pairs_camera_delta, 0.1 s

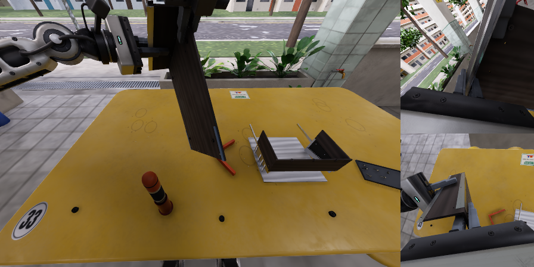R -33 -215 292, -30 21 93, 90 -26 35, 7. L -102 -234 366, 81 -30 50, 29 95 9, 8. Base. Head 0 45. Camera 497, 0 -71 -71

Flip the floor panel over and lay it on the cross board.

R: position x=+0 y=+0 z=+0 grip=-7 | L: position x=+0 y=-1 z=-1 grip=+32 | base forward=+0 left=+0 turn_left=+0.0 | head pan=+0.2 tilt=+0.0
